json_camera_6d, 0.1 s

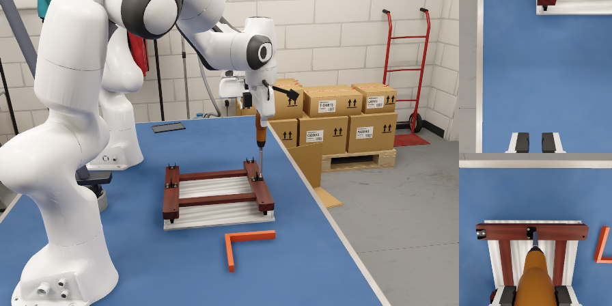R 95 -98 1184, 5 92 38, 12 37 -92, 35. L 64 -184 1576, 7 100 2, -99 8 -9, 12. Camera 618, -3 -92 -38
{"right": {"position": [0.095, -0.098, 1.184], "rotation": [0.992, -0.094, 0.088, 0.117, 0.370, -0.922], "gripper": 0.035}, "left": {"position": [0.064, -0.184, 1.576], "rotation": [0.093, 0.015, -0.996, -0.993, 0.076, -0.092], "gripper": 0.012}}

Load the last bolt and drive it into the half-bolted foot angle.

{"right": {"position": [0.095, -0.095, 1.186], "rotation": [0.992, -0.096, 0.088, 0.117, 0.371, -0.921], "gripper": 0.000}, "left": {"position": [0.036, -0.204, 1.607], "rotation": [0.106, 0.211, -0.972, -0.993, 0.072, -0.093], "gripper": 0.012}}
